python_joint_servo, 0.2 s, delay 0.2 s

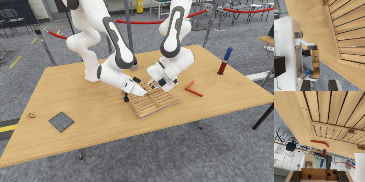R joints 31 17 -7 131 87 48 -155, 525 -50 914, 0 79 -62, -95 -19 -24, 53. L joints 11 18 18 128 85 41 -51, 529 11 938, 0 -81 -58, 12 58 -81, 27. Camera 1155 -205 1467, -74 14 -65, 23 97 -5
right.servo_j([0.548, 0.295, -0.118, 2.279, 1.526, 0.829, -2.707])
right.gripper.move(0.053)
left.servo_j([0.192, 0.308, 0.315, 2.229, 1.477, 0.723, -0.891])
left.gripper.move(0.027)

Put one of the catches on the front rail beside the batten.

right.servo_j([0.587, 0.322, -0.143, 2.246, 1.571, 0.859, -2.779])
right.gripper.move(0.043)
left.servo_j([0.192, 0.308, 0.315, 2.229, 1.478, 0.724, -0.892])
